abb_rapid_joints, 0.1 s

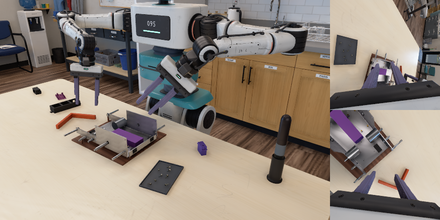R joints 93 44 -103 121 78 -78 34, 408 -159 116, 15 -1 -99, 71 -70 11, 70. L joints 77 89 -79 124 108 -48 -118, 438 251 227, 41 -57 -71, 41 -58 70, 41. Torso joints 355. Base. Camera 990 831 577, -67 -61 -42, -67 75 -1
T_ROB_R: MoveAbsJ [93.4,43.5,-103.3,121.3,77.6,-78.0,33.9], vmax, fine, tool0;
T_ROB_R: g_MoveTo 70.2;
T_ROB_L: MoveAbsJ [77.0,89.2,-78.6,123.5,108.0,-47.5,-118.1], vmax, fine, tool0;
T_ROB_L: g_MoveTo 41.1;
Set_torso [355.1];
Set_base [0.0,0.0,0.0];

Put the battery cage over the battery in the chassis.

T_ROB_R: MoveAbsJ [92.4,51.9,-103.6,121.5,74.6,-76.8,36.0], vmax, fine, tool0;
T_ROB_L: MoveAbsJ [77.1,89.2,-78.6,123.6,107.9,-47.6,-118.0], vmax, fine, tool0;
Set_base [-0.2,0.1,0.0];
